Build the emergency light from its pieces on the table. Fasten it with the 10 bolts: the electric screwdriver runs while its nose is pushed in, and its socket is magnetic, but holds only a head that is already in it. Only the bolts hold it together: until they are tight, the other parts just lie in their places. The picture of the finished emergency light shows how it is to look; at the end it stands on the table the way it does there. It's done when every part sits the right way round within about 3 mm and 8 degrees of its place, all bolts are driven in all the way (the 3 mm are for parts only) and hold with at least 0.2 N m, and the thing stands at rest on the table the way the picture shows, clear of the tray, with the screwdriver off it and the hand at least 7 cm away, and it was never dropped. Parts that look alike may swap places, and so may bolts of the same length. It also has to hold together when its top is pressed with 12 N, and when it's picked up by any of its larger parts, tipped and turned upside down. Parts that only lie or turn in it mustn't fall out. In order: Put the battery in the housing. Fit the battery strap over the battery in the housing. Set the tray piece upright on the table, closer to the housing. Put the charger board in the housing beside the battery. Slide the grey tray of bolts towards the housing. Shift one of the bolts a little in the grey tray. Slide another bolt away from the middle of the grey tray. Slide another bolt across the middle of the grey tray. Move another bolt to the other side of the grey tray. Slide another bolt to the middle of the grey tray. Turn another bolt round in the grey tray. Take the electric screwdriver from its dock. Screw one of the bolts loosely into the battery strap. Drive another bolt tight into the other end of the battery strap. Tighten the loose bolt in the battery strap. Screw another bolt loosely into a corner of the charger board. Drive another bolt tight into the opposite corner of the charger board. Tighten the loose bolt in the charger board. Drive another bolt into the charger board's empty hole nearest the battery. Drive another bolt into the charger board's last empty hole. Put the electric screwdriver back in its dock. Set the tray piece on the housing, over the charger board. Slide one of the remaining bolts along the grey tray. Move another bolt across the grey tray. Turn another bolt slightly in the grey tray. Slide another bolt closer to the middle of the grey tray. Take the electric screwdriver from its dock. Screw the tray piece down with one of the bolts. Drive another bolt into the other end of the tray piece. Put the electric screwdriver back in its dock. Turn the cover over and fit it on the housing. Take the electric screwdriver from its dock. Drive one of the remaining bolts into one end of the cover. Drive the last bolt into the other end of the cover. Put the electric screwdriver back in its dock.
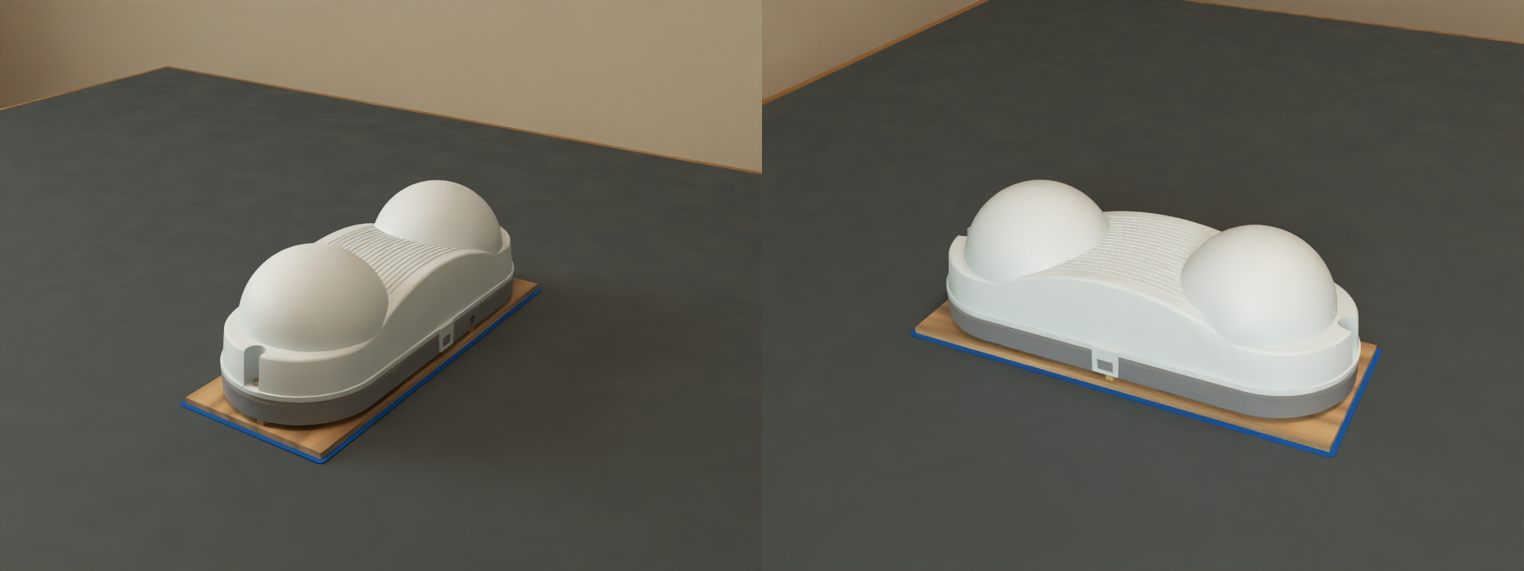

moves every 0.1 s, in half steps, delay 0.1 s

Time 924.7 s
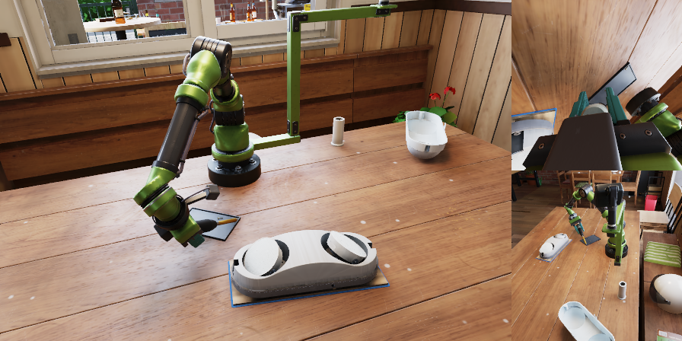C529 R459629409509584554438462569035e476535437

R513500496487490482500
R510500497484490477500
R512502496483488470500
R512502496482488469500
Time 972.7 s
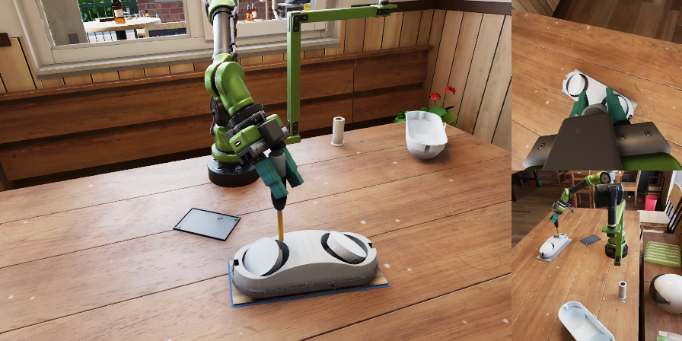C529 R512585384547579460432504427035e481509479

hold
hold
hold
hold
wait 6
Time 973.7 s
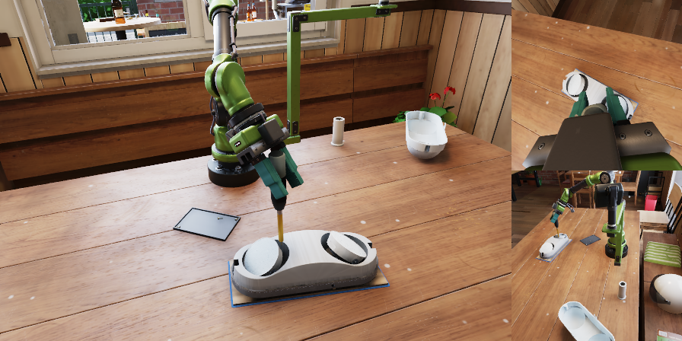C529 R512585384547579460432504427035e481509478

hold
hold
hold
hold
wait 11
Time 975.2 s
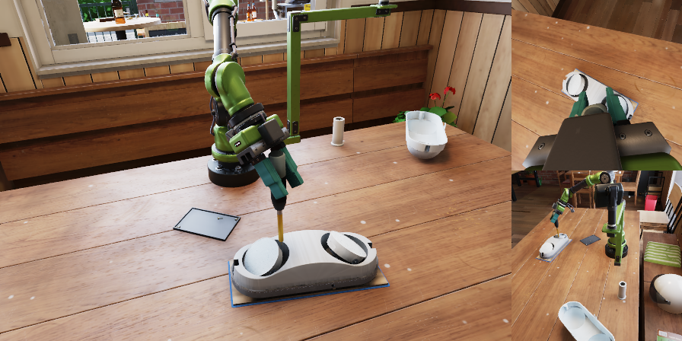C529 R512585384547579460432504427035e481509478

hold
hold
hold
hold
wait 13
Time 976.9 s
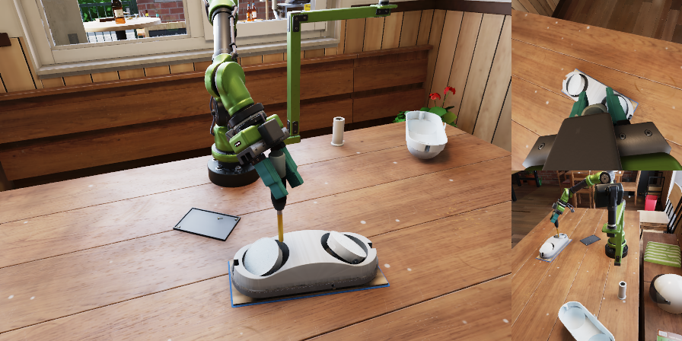C529 R512585384547579460432504427035e481509478

hold
hold
hold
hold
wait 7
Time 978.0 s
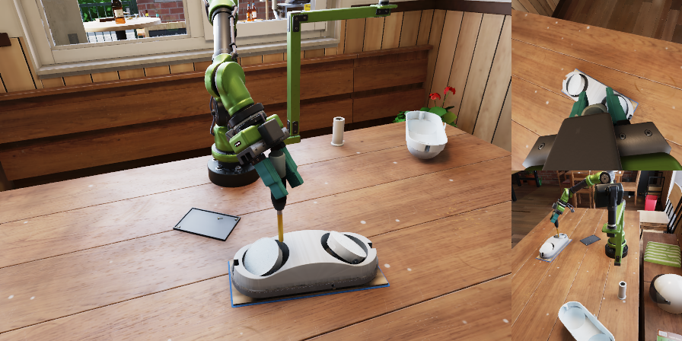C529 R512585384547579460432504427035e481509478

hold
hold
hold
hold
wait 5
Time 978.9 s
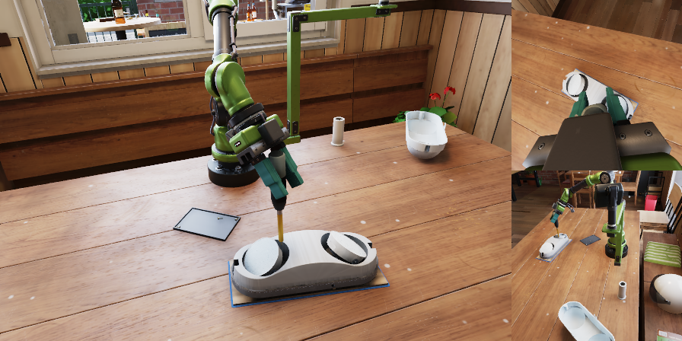C529 R512585384547579460432504427035e481509478

hold
hold
hold
hold
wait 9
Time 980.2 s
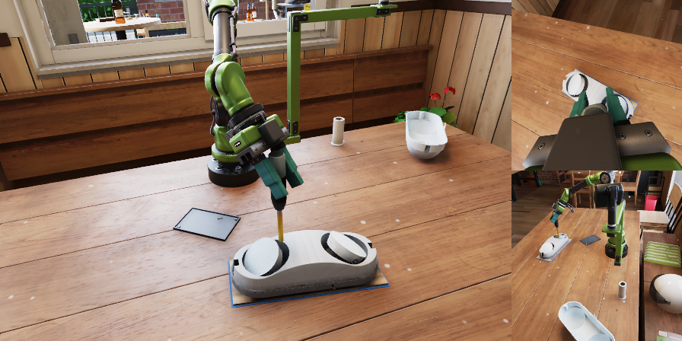C529 R512585384547579460432504427035e481509478

hold
hold
hold
hold
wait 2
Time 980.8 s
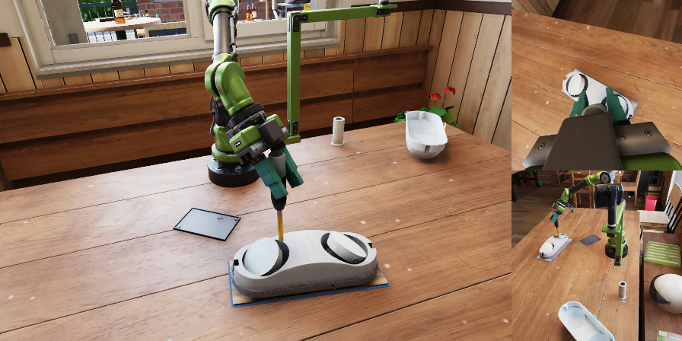C529 R512585384547579460432504427035e481509478

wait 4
R499504498
R500522500
R503540501
R503546501
R501542502
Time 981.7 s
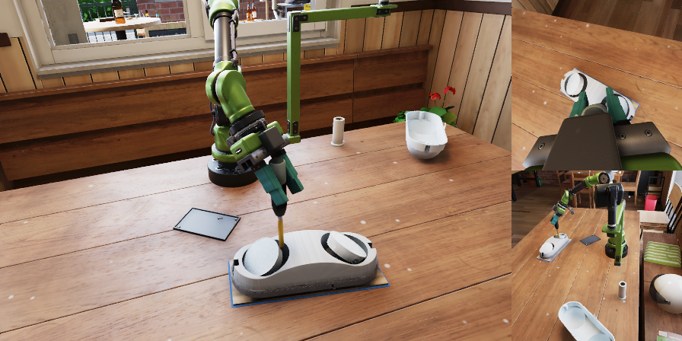C529 R512590384547579460432504427035e481510476

R499526503
R500512500
hold
hold
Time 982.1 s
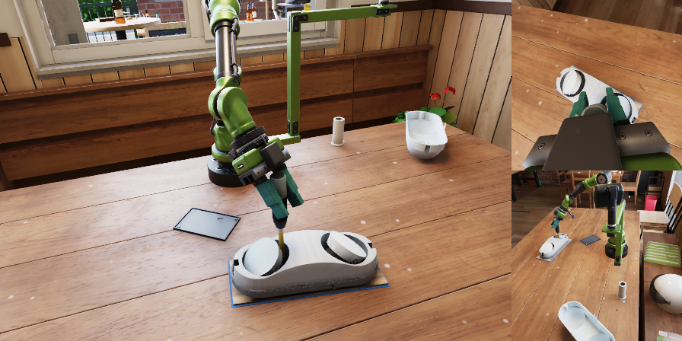C529 R512596384547579460432504427035e482511474

hold
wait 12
R499500503
R501502502
R500502500
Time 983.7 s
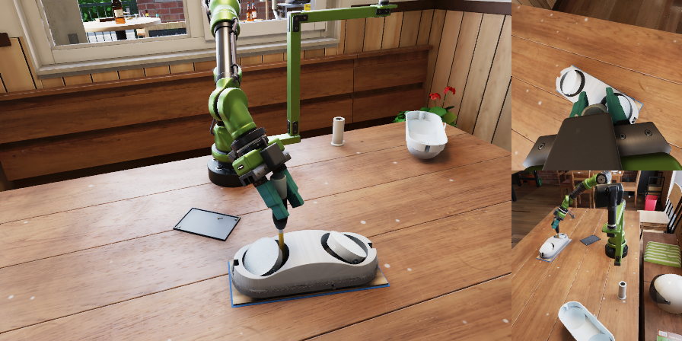C529 R512597384547579460432504427035e482511474

R500504500
R500504500
hold
hold
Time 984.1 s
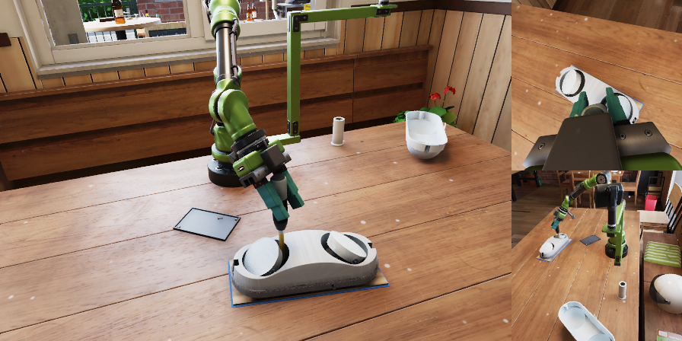C529 R512597384547579460432504427035e482511473

hold
hold
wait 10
R501502502
R499504503
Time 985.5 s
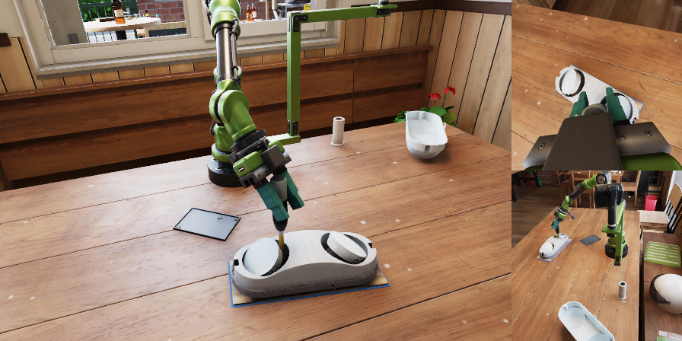C529 R513598384547579460432504427035e482511473

R499506503
R500504500
hold
hold
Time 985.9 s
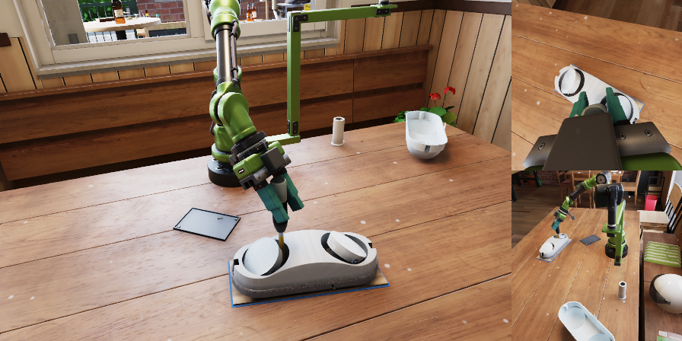C529 R513599384547579460432504427035e482511473

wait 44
R500500500
R500502500
R500506500
R500508500
R500510500
R500510500
hold
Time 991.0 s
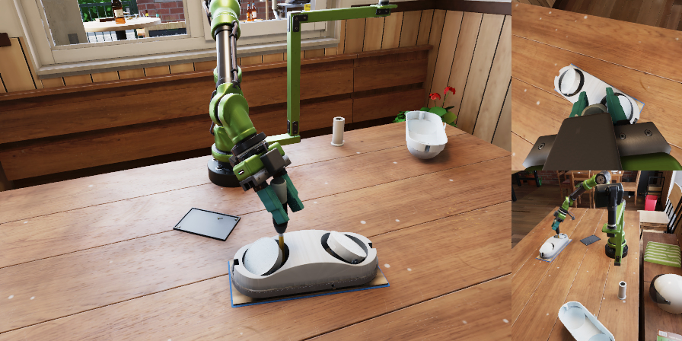C529 R512599384547579460432504427035e482511472

R501508502
hold
hold
hold
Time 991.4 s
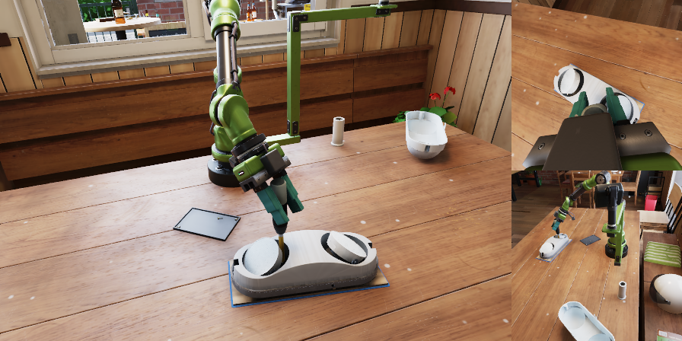C529 R512600384547579460432504427035e482511472

R500508500
hold
hold
R501508502
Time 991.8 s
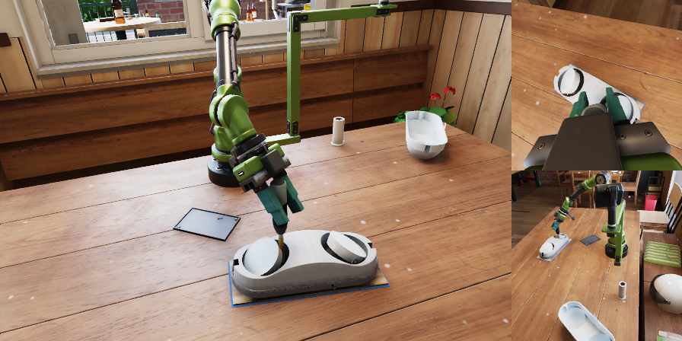C529 R512600384547579460432504427035e482511472

hold
hold
hold
hold
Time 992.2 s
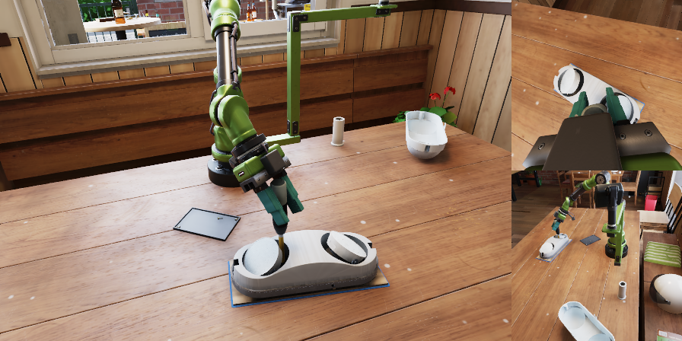C529 R512600384547579460432504427035e482511472

R501508502
hold
R500508500
hold
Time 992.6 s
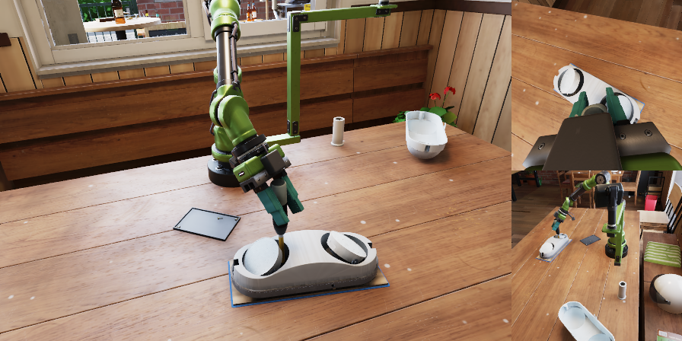C529 R512600384547579460432504427035e482511472

R500508500
hold
hold
R501508502
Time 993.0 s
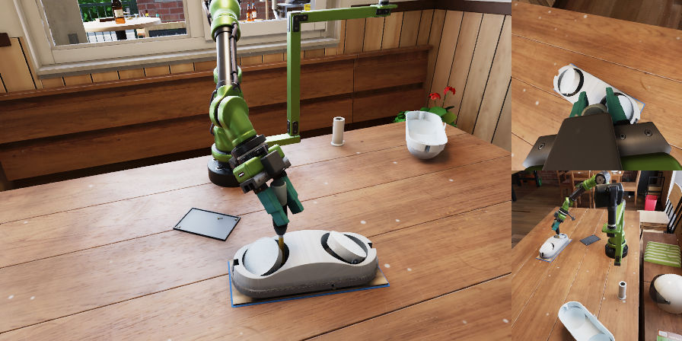C529 R512600384547579460432504427035e482512472

hold
hold
hold
R501508502
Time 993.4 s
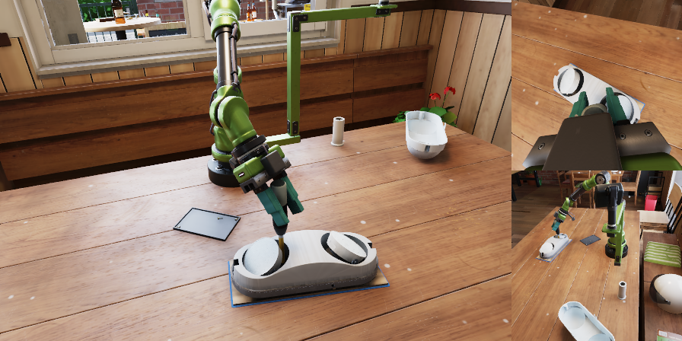C529 R512600384547579460432504427035e482512472

hold
hold
hold
hold
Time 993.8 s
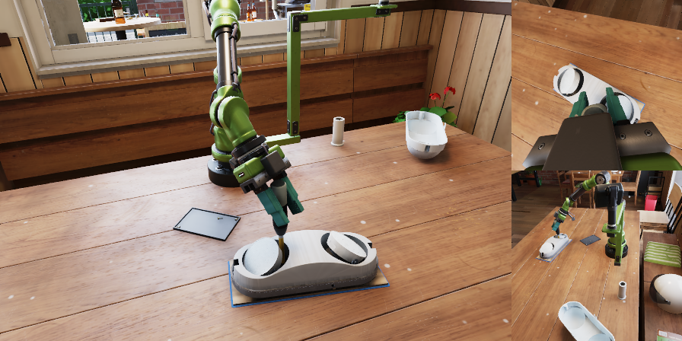C529 R513600384547579460432504427035e482512472

hold
hold
hold
hold
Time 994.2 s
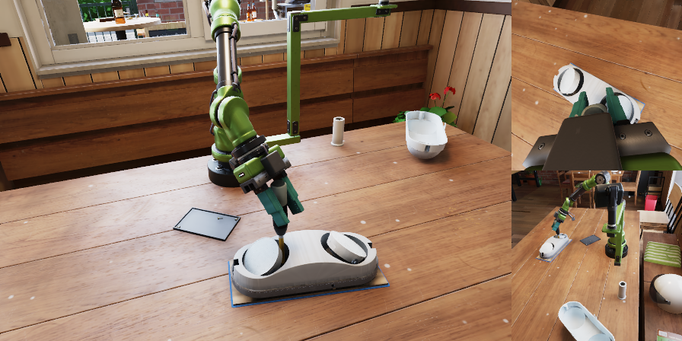C529 R513600384547579460432504427035e482512472

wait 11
R501500502500496500500
R502494504500490500500
R501492502
R502488499
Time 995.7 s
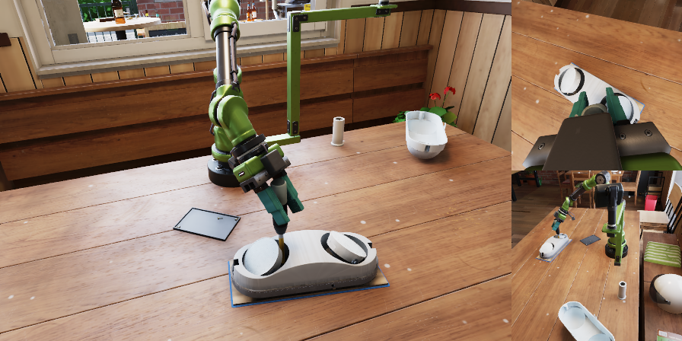C529 R513600384548579461434504425035e482512471

R500488500
hold
R500498500
hold
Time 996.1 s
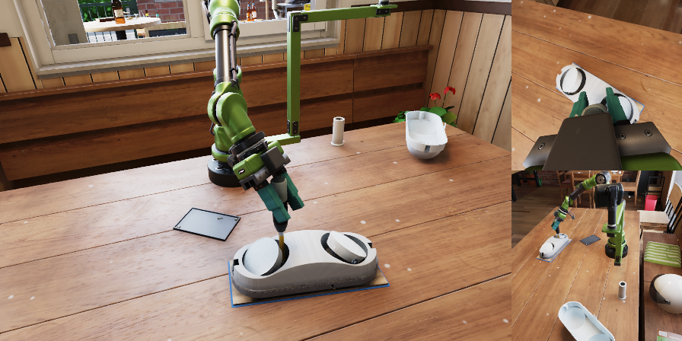C529 R513598384549579462435504424035e482511472

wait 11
R501500502500498500500
hold
R504502503499496503500
R504504504499496503500
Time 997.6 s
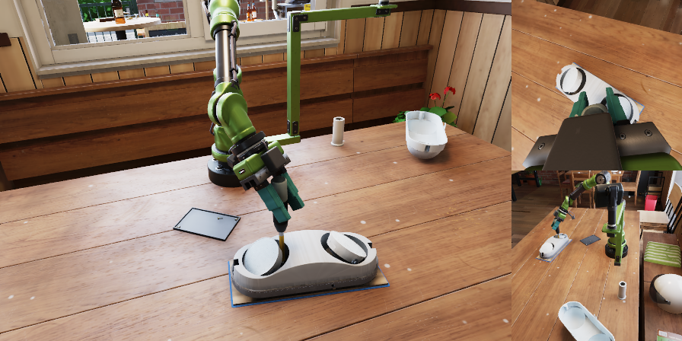C529 R513598385549579463436503423035e482511472

R504504504498496501500
hold
hold
hold
hold
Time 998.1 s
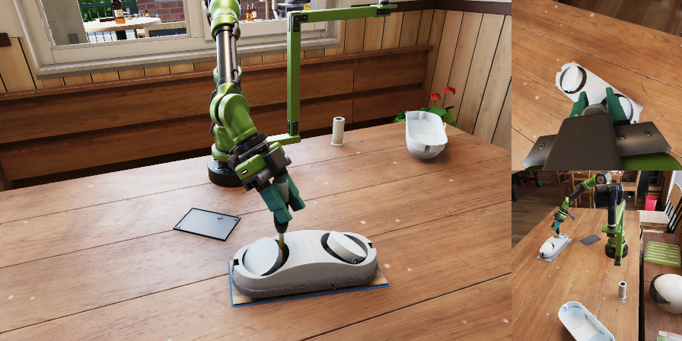C529 R514599385548579463438501422035e482511472

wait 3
R503500501
hold
R501496502
R501492502
R503492501
hold
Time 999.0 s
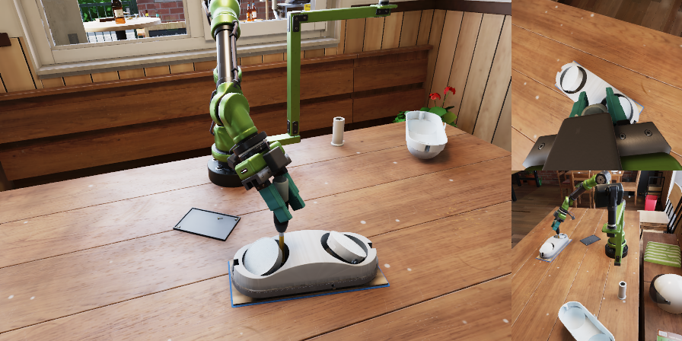C529 R513599385548579463438501422035e482511472

hold
hold
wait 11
R500500500502502499500
R500502500501506497500
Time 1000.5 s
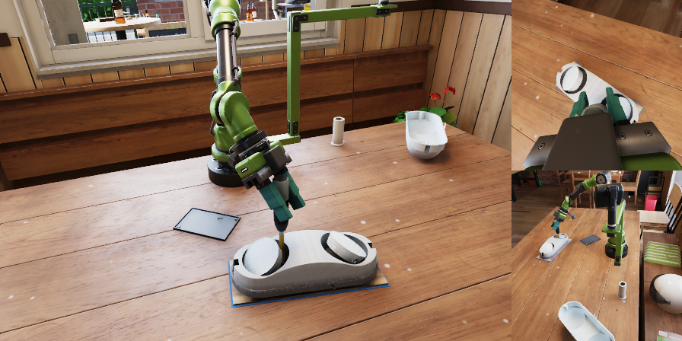C529 R514598385548579463438501422035e482511473

R498504501499510498500
R498504501500510500500
hold
hold
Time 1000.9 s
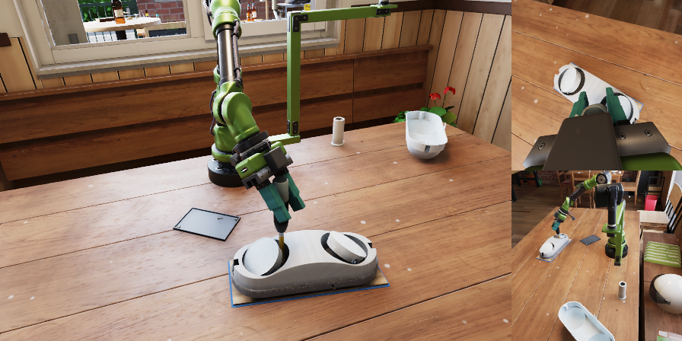C529 R513599385546579459433500426035e482511473

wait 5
R500500500
hold
hold
R502494499
R502492499
hold
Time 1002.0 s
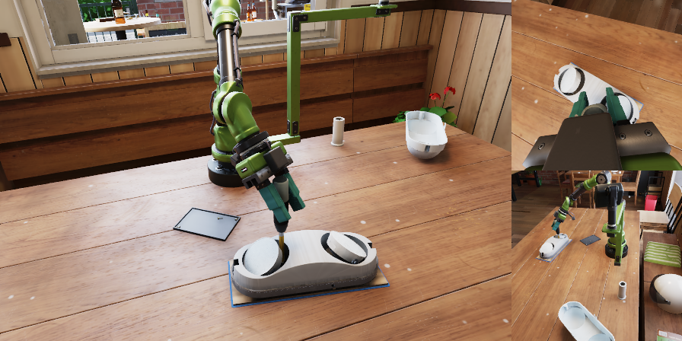C529 R513599385546579460433500426035e482511473

hold
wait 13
R501500502499496498500
R502502504499492498500
R502504504500490500500
